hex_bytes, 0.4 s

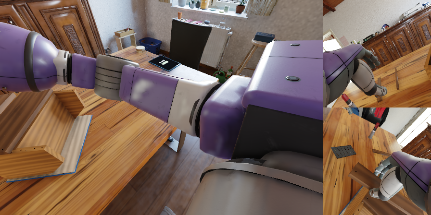R -455 260 134, 0 100 0, -93 0 -37, 30, tips 15 23 124, 24 68 125, 6 69 125, -10 43 56. L -571 209 -92, -34 85 41, 68 52 -51, 59, tips 15 -10 124, 24 -84 125, 6 -84 125, -10 -40 66. Base. Head -53 47. Camera 549, 0 73 68, 100 0 0

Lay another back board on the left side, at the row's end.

800800800800800800D728008008008008008008008008008008008008008008008008008006178008008008008008008008008008008008009B0B1F6E9800800
